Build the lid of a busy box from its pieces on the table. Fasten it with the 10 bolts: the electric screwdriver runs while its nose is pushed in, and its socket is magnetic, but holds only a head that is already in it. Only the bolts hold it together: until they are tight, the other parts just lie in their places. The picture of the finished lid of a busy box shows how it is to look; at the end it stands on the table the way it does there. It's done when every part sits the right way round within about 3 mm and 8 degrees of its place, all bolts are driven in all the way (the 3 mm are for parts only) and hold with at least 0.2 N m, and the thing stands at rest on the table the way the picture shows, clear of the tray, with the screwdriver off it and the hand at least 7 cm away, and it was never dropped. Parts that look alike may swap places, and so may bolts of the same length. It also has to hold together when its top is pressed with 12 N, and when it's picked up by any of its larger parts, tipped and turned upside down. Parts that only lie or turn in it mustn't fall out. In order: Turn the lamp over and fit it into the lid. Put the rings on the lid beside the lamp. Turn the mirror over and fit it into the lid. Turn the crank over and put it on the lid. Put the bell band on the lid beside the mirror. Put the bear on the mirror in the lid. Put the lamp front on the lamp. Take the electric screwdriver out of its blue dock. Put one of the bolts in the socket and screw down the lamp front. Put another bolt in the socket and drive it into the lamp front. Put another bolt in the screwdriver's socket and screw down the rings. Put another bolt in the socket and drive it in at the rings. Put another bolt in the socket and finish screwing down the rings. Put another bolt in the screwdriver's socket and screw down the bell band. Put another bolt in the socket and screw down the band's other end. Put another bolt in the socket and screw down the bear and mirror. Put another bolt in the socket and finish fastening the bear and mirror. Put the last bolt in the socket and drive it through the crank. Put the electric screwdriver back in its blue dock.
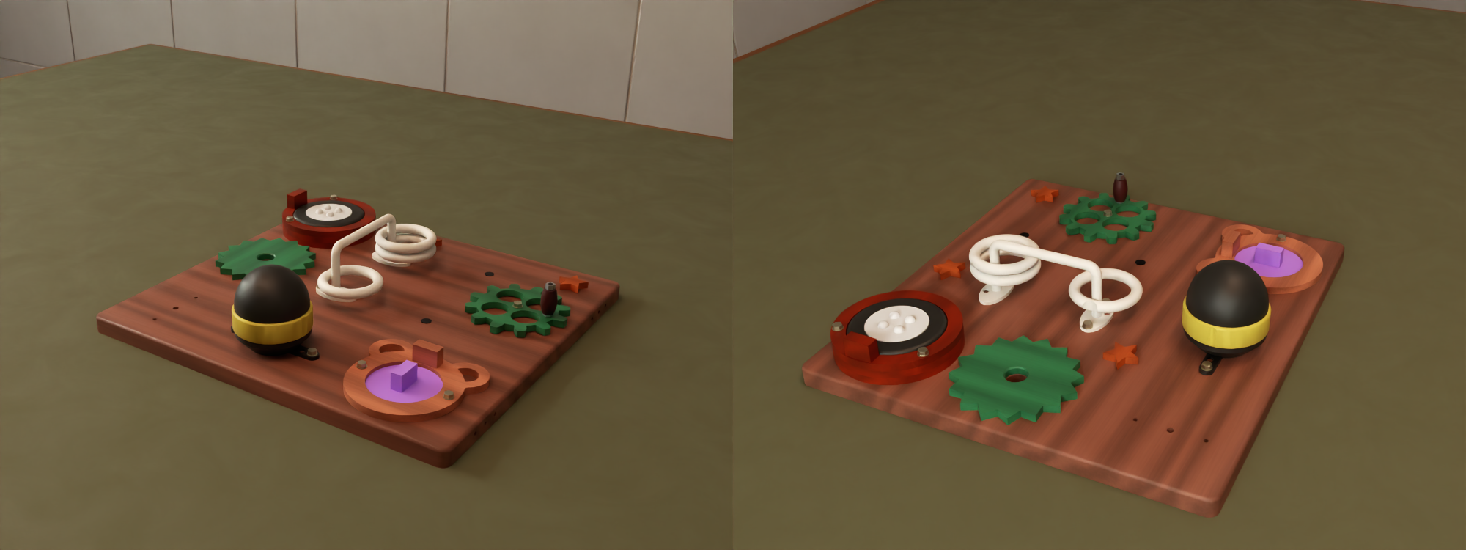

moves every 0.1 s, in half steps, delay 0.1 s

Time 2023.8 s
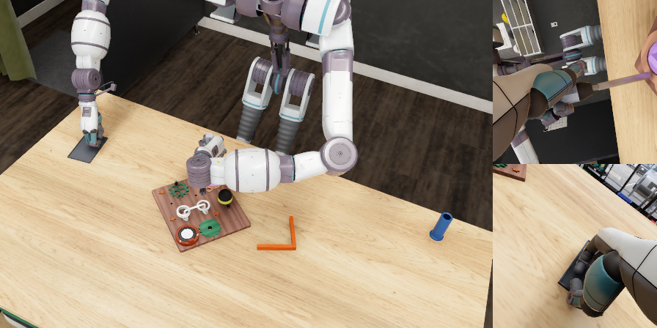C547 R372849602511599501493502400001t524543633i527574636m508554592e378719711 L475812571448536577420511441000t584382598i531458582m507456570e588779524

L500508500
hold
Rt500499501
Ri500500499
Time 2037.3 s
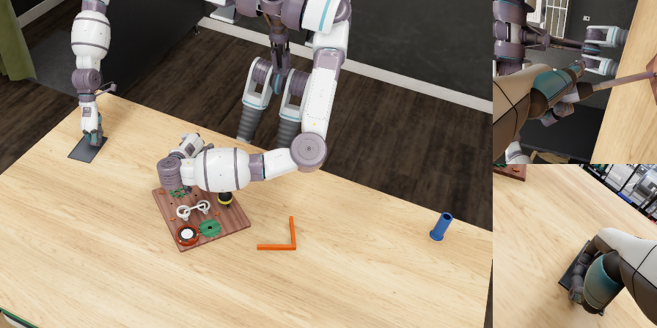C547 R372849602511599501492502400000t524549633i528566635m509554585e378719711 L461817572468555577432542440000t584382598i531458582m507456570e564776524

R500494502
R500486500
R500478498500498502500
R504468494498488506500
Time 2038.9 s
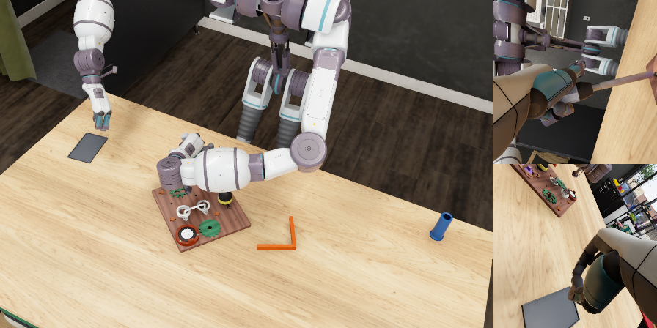C547 R380820590478595479554494416000t524549633i528566635m509554585e381712719 L461817572468555577432542440000t584382598i531458582m507456570e564776524

R525486461486468514500
R527492459484468513500
R529496457482468513500
R530500457482468511500
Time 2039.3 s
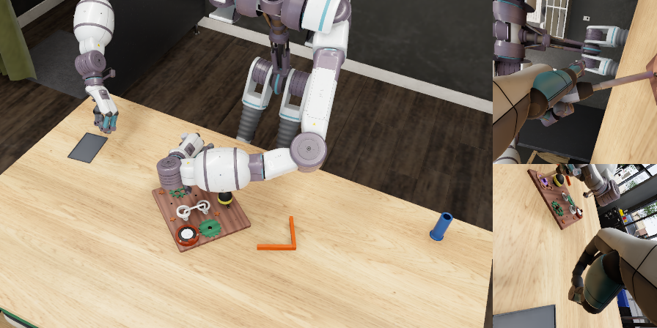C547 R384817582476590465570491429000t524549633i528566635m509554585e380713716 L461817572468555577432542440000t584382598i531458582m507456570e564776524

R528500455482468511500
R529502457482468509500
R531502463482468509500
R535502469480468507500
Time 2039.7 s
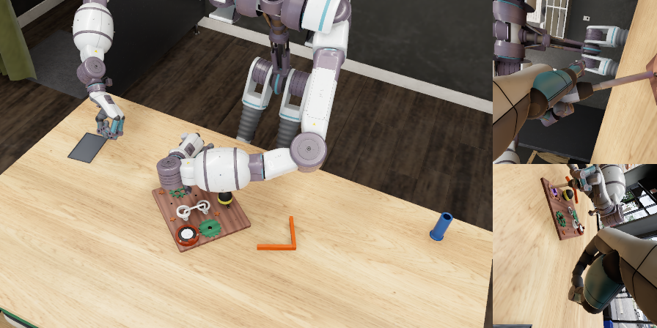C547 R391817572480582447586489451000t524549633i528566635m509554585e377718709 L461817572468555577432542440000t584382598i531458582m507456570e564776524

R537502473480468507500
R539504477480468505500
R539502481480468503500 L500496500
R543504485480468501500 L500488500
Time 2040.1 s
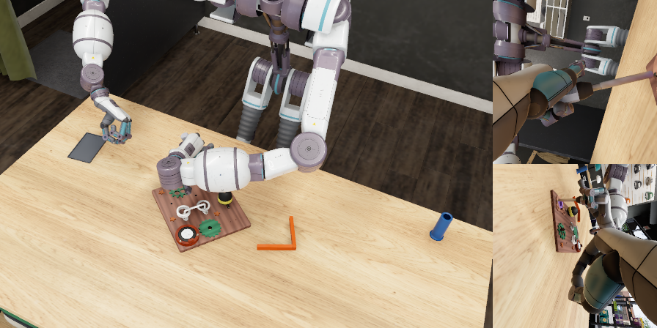C547 R400817566491573432596487473000t524549633i528566635m509554585e375722704 L461817572468555577432542440000t584382598i531458582m507456570e564776524

R544504492478468501500e495512476 L498474500
R546504498478468499500 L494452500
R546500502478468497500 L488432500500498502500
R550504508480468495500 L476428495498492506500
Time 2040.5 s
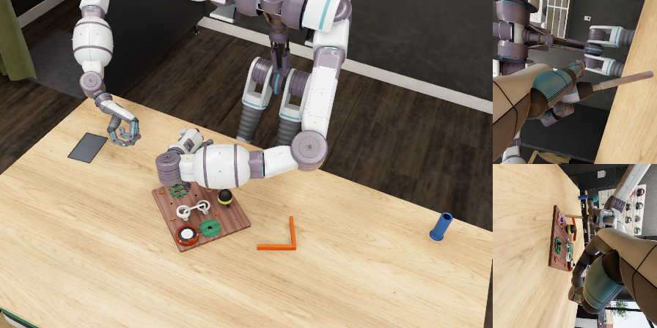C547 R410817565508561421599485498000t524549633i528566635m509554585e375725700 L460808572467555576432542440000t584382598i531458582m507456570e564772522

R550502508478470495500 L460432491498486510500
R550500510478468495500 L445442484497480516500
R550502512478468493500 L435454482495476522500
R552502510478468493500 L431460480495472524500
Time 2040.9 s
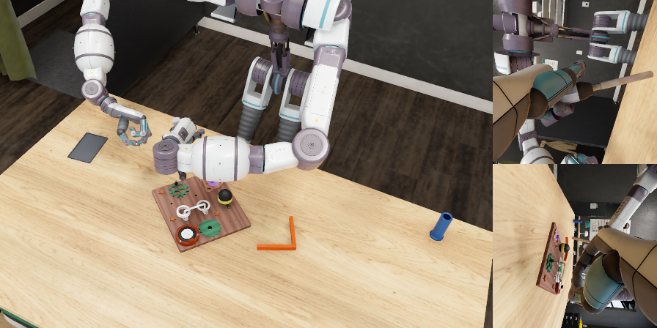C547 R421817567528548417596483522000t524549633i528566635m509554585e374729696 L449796569452553570436534431000t584382598i531458582m507456570e564769521

R552504508480468495500i500498499 L431462478495470526500
R556502508480468495500 L431462478495470526500
R554502510480468493500 L431460478493470524500
R550502510480470493500 L435464482493472522500
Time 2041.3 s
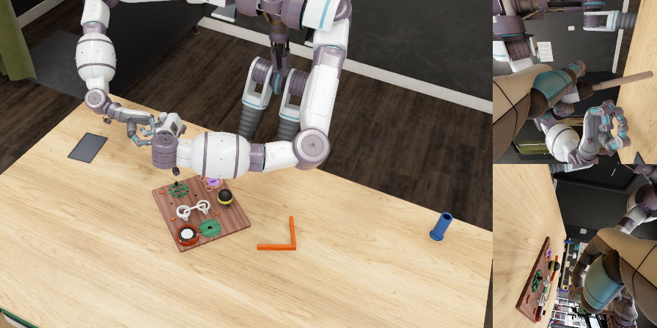C547 R433817569548534419588484545000t524549633i528566635m509554585e374735690 L434788564431545557446521418000t584382598i531458582m507456570e563769521

R544502510482472495500e497520466 L440468486495474522500
R538500507486478498500 L452474488497478518500
R530500503490482498500 L462480489498482514500e502506498
R520500501492488498500 L474484491498486510500
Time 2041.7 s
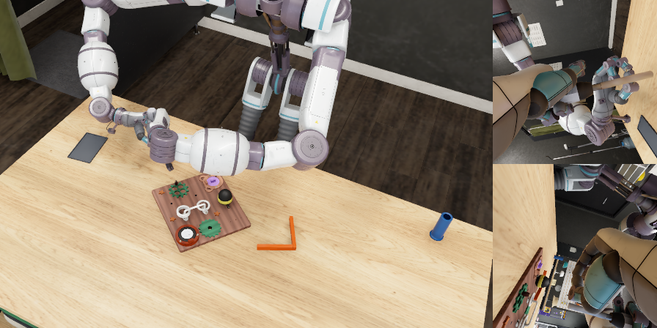C547 R441816570561524425579487560000t524549633i528566635m509554585e374739684 L422782561418537544457513411000t584382598i531458582m507456570e563771521

R512502500496492498500t501502499 L484492495498492506500
R506500500
L498498500
hold
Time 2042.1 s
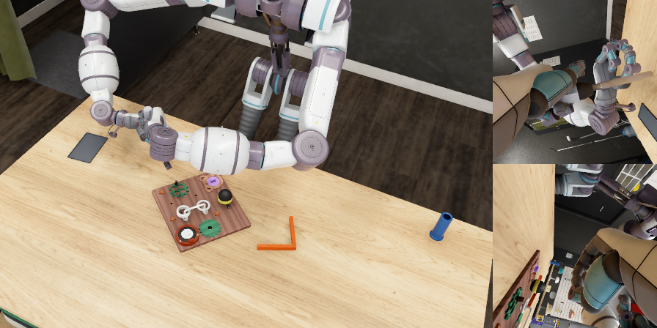C547 R443816571564523427576488563000t524549633i528566635m509554585e374740683 L420781560416535541460511409000t584382598i531458582m507456570e563771521

hold
hold
hold
hold
hold
hold
hold
hold
hold
Rt500502499
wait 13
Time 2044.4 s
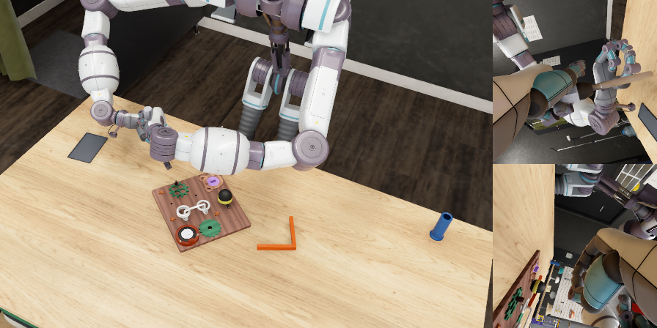C547 R443816571564523427576488563000t524549633i528566635m509554585e374740683 L420781560416535541460511409000t584382598i531458582m507456570e563771521

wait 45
R500500500498498500500 L502496502
R500500500498496500500 L504490508
R500500500500488500500 L507484518
R500500500500482500500 L511478534
R498500498500476502500 L516482545
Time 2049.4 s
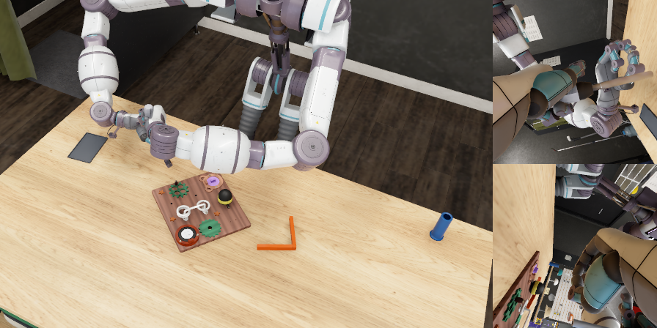C547 R443816571567522429574488566000t524549633i528566635m509554585e374741681 L421780562416535541460511409000t584382598i531458582m507456570e564771521

R498500498500474500500 L520492549
R500500498500478500500 L520504545
R502502498500484500500 L515506533502500498500
R502500500500490500500 L507502518
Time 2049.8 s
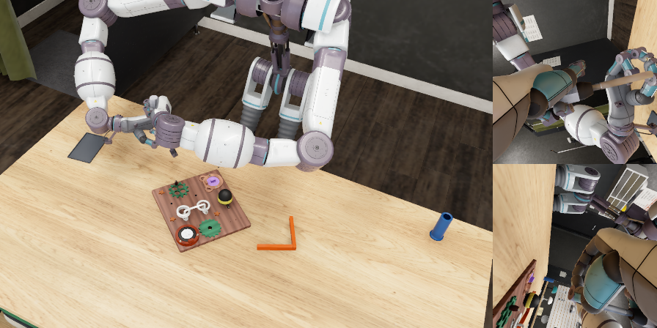C547 R444816571578522442561488578000t524549633i528565635m509554585e374744673 L425778572416535541460511409000t584382598i531458582m507456570e568772521

R500500500
L502500502
hold
hold
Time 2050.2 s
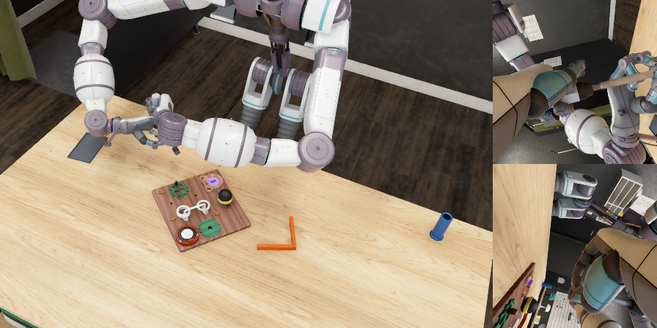C547 R444816571580522444559488580000t524549633i528565635m509554585e374744672 L425778574416535541460512409000t584382598i531458582m507456570e568773521

hold
hold
hold
hold
L500498500
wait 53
Rt499502499
hold
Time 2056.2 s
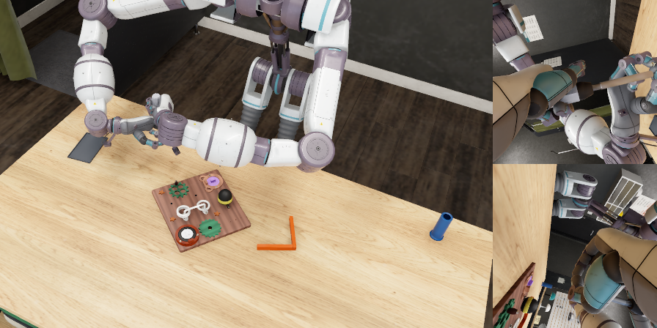C547 R444816571580522444559488580000t524549633i528565635m509554585e374744672 L425778574416535541460512409000t584382598i531458582m507456570e568773521

Rt500502499
L502500502
L504500506
L508502512498502500500
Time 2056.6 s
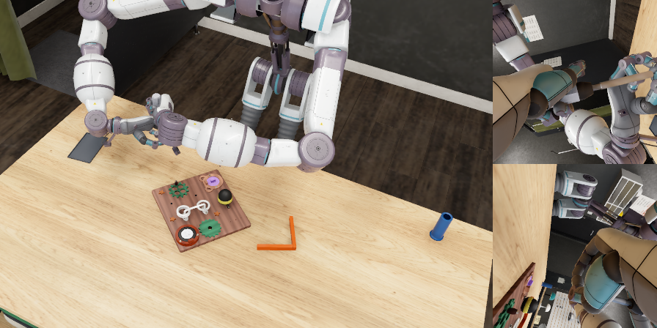C547 R444816571580522444559488580000t524550633i528565635m509554585e374744672 L426779574416535541460512409000t584382598i531458582m507456570e568773521

L511502516
L511506516
L510508514
L506510508
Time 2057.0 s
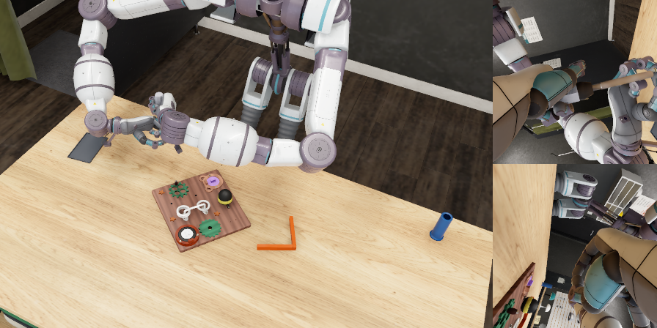C547 R444816571580522444559488580000t524550633i528565635m509554585e374744672 L428780578416535542459511409000t584382598i531458582m507456570e570774522

L502508502500502498500
hold
hold
L500500500
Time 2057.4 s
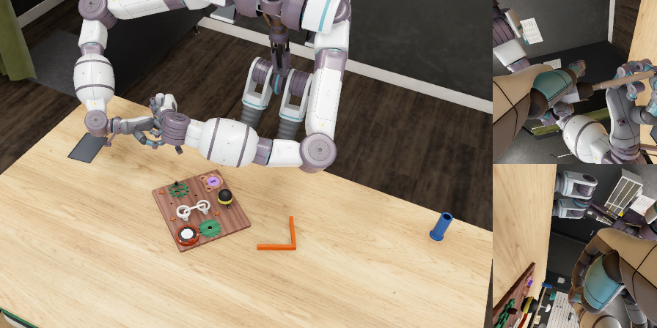C547 R444816571580522444559488580000t524550633i528565635m509554585e374744672 L428781578416535542459511410000t584382598i531458582m507456570e570774522

hold
hold
L502500500
hold
L500502500
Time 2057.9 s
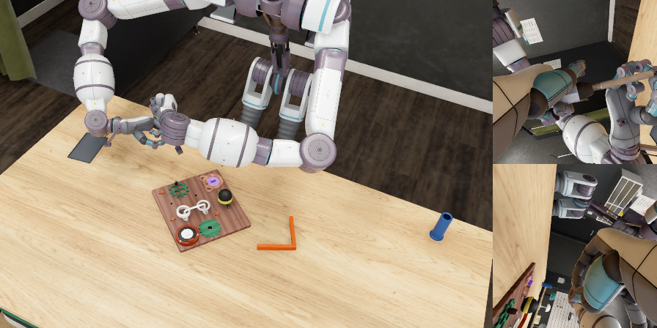C547 R444816571580522444559488580000t524550633i528565635m509554585e374744672 L428781578416535542459511410000t584382598i531458582m507456570e570774522

hold
hold
hold
L500500500498500500500
hold
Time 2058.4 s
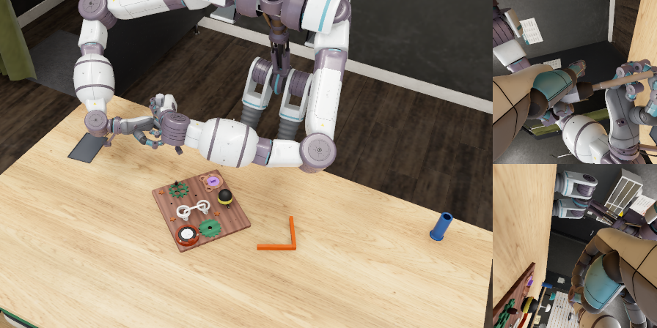C547 R444816571580522444559488580000t524550633i528565635m509554585e374744672 L428781578416535542459511410000t584382598i531458582m507456570e570774522

Ri500499500 L500502500
hold
L500504500
hold
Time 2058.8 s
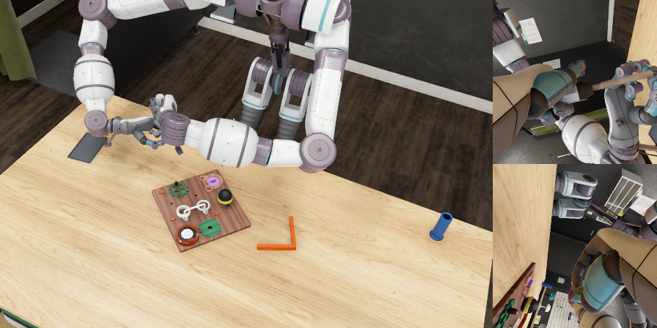C547 R444817571580522444559488580000t524550633i528566635m509554585e374744672 L428782578416535542459511409000t584382598i531458582m507456570e570774522

L500500500
L500496500
L500492500
L500488500
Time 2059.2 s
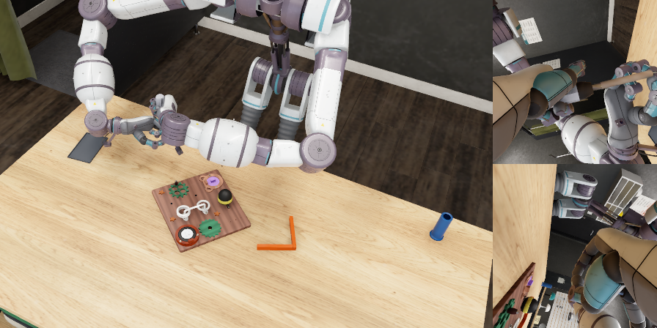C547 R444816571580522444559488580000t524550633i528566636m509554585e374744672 L428782578416535542459511409000t584382598i531458582m507456570e570774522

L500484500
L500480500
Ri500498499 L502474500
L502472500
